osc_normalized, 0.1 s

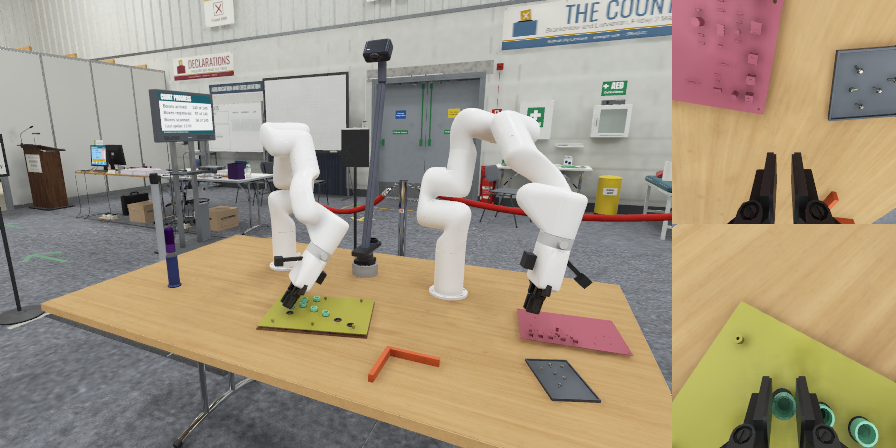R 438 -59 59, 40 -40 -82, -71 -71 0, 18. L 321 587 123, 10 -19 -98, 95 32 3, 12. Camera 1371 569 547, -87 -44 -23, -45 89 -1

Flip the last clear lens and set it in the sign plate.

[0.000, 0.000, 0.000, 0.000, 0.000, 0.000, 0.78, -0.101, 0.072, -0.044, 0.058, 0.010, -0.054, 0.73]
